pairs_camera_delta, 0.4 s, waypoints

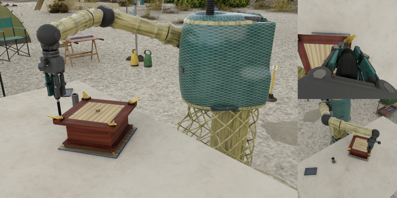R -385 -32 1145, 1 93 37, -87 -18 47, 29. Base. Camera 661, -1 -93 -37

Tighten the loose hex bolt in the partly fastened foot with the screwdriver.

position x=+0 y=+0 z=+2 rotation rx=-0.4 ry=+0.0 rz=+0.0 grip=-29 | base forward=+0 left=+0 turn_left=+0.0
